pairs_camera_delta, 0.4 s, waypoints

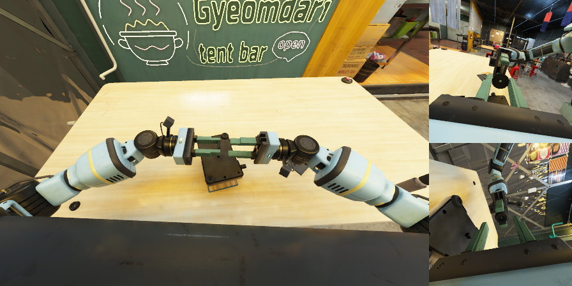R 57 16 441, -100 -3 3, 0 -60 -80, 54. L 6 11 443, 100 2 -2, -3 79 -61, 34. Base. Camera 576, 0 -60 -80

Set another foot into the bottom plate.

R: position x=-3 y=+0 z=+0 | L: position x=-1 y=+0 z=+0 rotation rx=+0.3 ry=-0.1 rz=+0.2 grip=-3
